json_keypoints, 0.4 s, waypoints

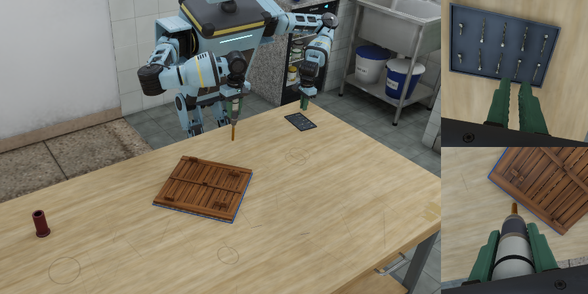R 450 -218 285, 0 0 -100, 1 -100 0, 31. L 287 333 67, 1 0 -100, -99 15 -1, 12. Base. Camera 1628 -1096 1143, -67 47 -57, 56 83 3
{"right": {"points": [449.5, -218.1, 404.6, 449.2, -192.3, 284.6, 449.8, -243.5, 284.5]}, "left": {"points": [286.0, 332.8, 187.5, 270.9, 335.1, 67.4, 302.5, 330.4, 67.6]}, "base": [0.0, 0.0, 0.000]}

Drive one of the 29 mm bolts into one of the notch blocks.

{"right": {"points": [450.1, -214.6, 406.7, 450.0, -203.5, 286.7, 450.4, -224.9, 286.6]}, "left": {"points": [283.8, 336.7, 179.1, 268.8, 339.0, 59.0, 300.4, 334.3, 59.2]}, "base": [0.1, -0.1, 0.000]}
